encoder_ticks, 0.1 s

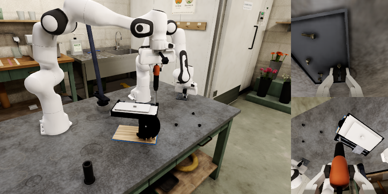R joints 43 11 4 94 -1 75 -112, 482 96 408, 0 1 -100, -34 -94 -1, 34. L joints -60 21 5 154 10 8 -133, 280 680 17, 2 -6 -100, 93 38 0, 5. Camera 1133 -550 649, -69 60 -41, 65 76 2
2539,2168,2099,3116,2039,2900,770,34,1363,2282,2104,3798,2156,2137,539,5

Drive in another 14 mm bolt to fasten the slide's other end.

2539,2166,2099,3121,2039,2897,770,24,1363,2282,2104,3798,2156,2137,539,8
